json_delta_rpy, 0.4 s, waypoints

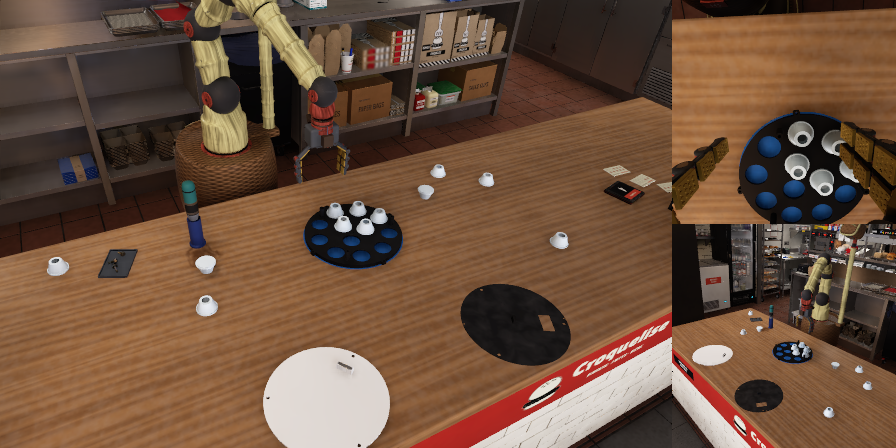R 470 167 138, -1 0 -100, 0 100 0, 132. Base. Camera 1670 -444 988, -69 39 -61, 47 88 3

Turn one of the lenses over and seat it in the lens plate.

{"arm": {"position": {"x": 1.3, "y": 3.1, "z": 10.7}, "rotation": {"roll": 0.1, "pitch": 0.6, "yaw": -0.5}, "grip": 0.70}}
